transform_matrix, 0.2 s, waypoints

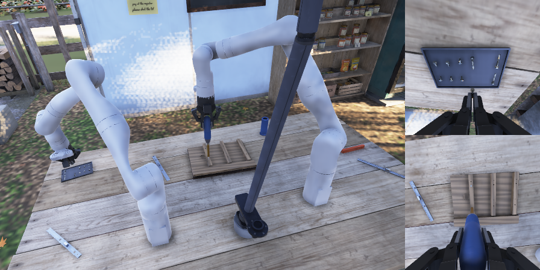R 394 45 1007, 0 -1 -100, -12 -99 1, 32. L 555 717 824, 37 6 -93, -17 99 0, 2. Camera -545 268 1596, 81 -17 -56, -24 -97 -5
right matrix: 0.992 -0.123 0.001 0.394 -0.123 -0.992 -0.008 0.045 0.002 0.007 -1.000 1.007; gripper: 0.032
left matrix: -0.913 -0.172 0.370 0.555 -0.160 0.985 0.063 0.717 -0.375 -0.002 -0.927 0.824; gripper: 0.002

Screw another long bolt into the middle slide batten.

right matrix: 0.991 -0.134 0.000 0.393 -0.134 -0.991 -0.010 0.044 0.001 0.010 -1.000 0.997; gripper: 0.022
left matrix: -0.911 -0.170 0.377 0.555 -0.158 0.985 0.063 0.717 -0.382 -0.003 -0.924 0.824; gripper: 0.001
